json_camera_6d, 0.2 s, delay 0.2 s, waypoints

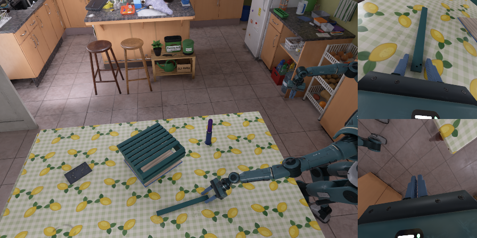R 820 -164 1695, 2 71 70, -94 -23 26, 5. L 152 454 1349, -78 59 21, -32 -66 68, 44. Base. Camera 1283, -2 -72 -70
{"right": {"position": [0.820, -0.164, 1.695], "rotation": [-0.349, 0.660, -0.665, -0.937, -0.235, 0.259], "gripper": 0.005}, "left": {"position": [0.152, 0.454, 1.349], "rotation": [-0.542, -0.467, -0.699, -0.316, -0.658, 0.684], "gripper": 0.044}, "base": [0.000, 0.000, 0.000]}

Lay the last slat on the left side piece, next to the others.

{"right": {"position": [0.821, -0.164, 1.695], "rotation": [-0.349, 0.659, -0.666, -0.937, -0.236, 0.257], "gripper": 0.007}, "left": {"position": [0.152, 0.454, 1.349], "rotation": [-0.542, -0.466, -0.699, -0.316, -0.658, 0.683], "gripper": 0.004}, "base": [0.000, 0.000, 0.000]}
